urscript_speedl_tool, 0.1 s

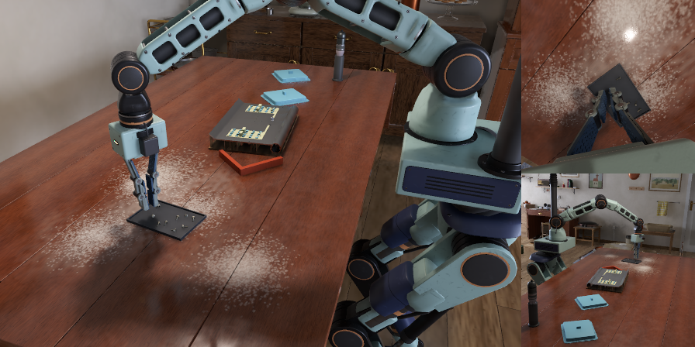R -247 503 782, -2 100 3, 75 0 66, 10. Base. Camera 554, 0 49 87, 100 0 0

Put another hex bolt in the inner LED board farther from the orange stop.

speedl(in_tool([-0.020, 0.002, 0.017, -0.01, 0.00, 0.42]), a=5)
rq_move(237)
set_base([0.000, 0.000, 0.00])
